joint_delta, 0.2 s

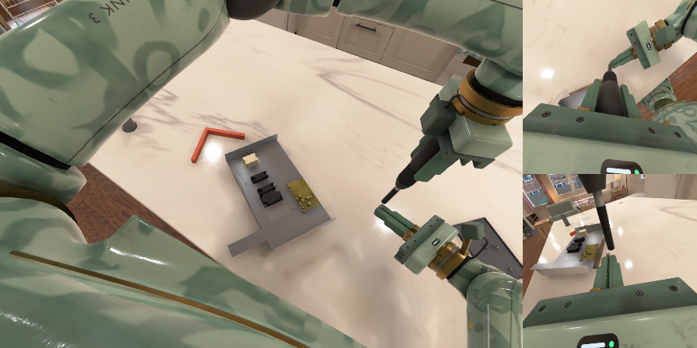R joints 0 13 -3 105 102 -71 126, 435 -102 110, 43 87 -23, 90 -44 0, 2. L joints 110 -6 -101 75 136 -98 35, 447 -95 275, 0 1 -100, -96 -29 0, 34. Torso joints 338. Base. Head 28 58. Camera 127 32 599, 47 25 -85, 47 -88 0

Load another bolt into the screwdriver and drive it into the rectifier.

R500500500500500500499498 L501501500502501500501490 E500500
